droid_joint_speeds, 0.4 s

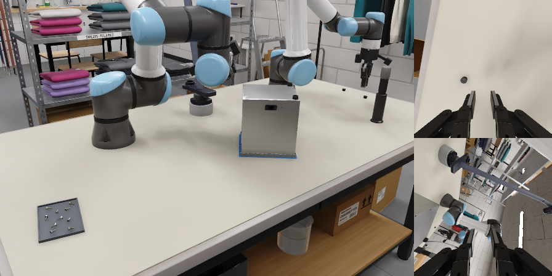R joints -7 13 99 22 52 -120, 361 -171 333, -71 70 1, -34 -35 87, 28. L joints -68 -7 137 130 90 -48, 313 691 91, 1 -1 -100, 35 -94 1, 27. Camera 1220 -866 521, -74 54 -39, 59 81 0

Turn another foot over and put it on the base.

[0.00, 0.00, 0.00, 0.00, 0.00, 0.00, 0.67, -0.15, 0.32, -0.02, 0.30, 0.00, -0.15, 0.68]
